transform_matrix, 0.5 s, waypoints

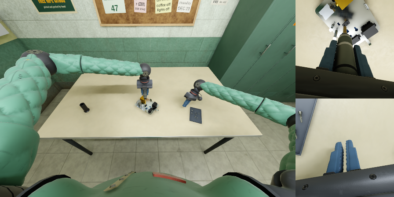R 675 -332 53, -28 41 -87, -25 84 48, 7. L 702 12 179, 0 0 -100, 0 -100 0, 30. Base. Head -1 47. Camera 145 -5 734, 67 -1 -74, -1 -100 0
right matrix: -0.925 -0.253 -0.282 0.675 -0.354 0.843 0.405 -0.332 0.135 0.475 -0.870 0.053; gripper: 0.007
left matrix: 1.000 0.002 -0.003 0.702 0.002 -1.000 -0.002 0.012 -0.003 0.002 -1.000 0.179; gripper: 0.030
base: 0.000 0.000 0.000
head: -0.011 0.825

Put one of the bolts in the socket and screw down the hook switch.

right matrix: -0.656 -0.753 -0.058 0.629 -0.755 0.651 0.083 -0.402 -0.025 0.098 -0.995 0.048; gripper: 0.009
left matrix: 1.000 0.003 -0.003 0.702 0.003 -1.000 0.000 0.012 -0.003 0.000 -1.000 0.180; gripper: 0.000
